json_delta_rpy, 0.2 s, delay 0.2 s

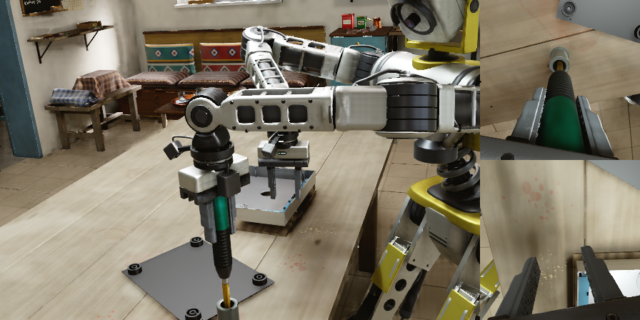R 341 -130 150, 0 0 -100, 85 -53 0, 46. L 578 124 233, 0 0 -100, -93 -36 0, 31. Base. Camera 795 886 647, -31 -89 -34, -93 35 -7

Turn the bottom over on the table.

{"left": {"position": {"x": 0.6, "y": 0.0, "z": -20.9}, "grip": 0.00}}
